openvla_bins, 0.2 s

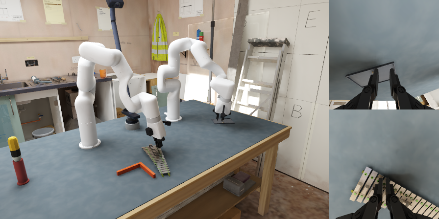R -32 187 1237, 16 89 43, 69 21 -70, 6. L 393 54 1571, -7 81 59, -97 -19 15, 24. Camera 613, -2 -95 -31

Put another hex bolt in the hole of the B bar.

128 128 128 128 128 128 1 143 126 147 142 125 102 69
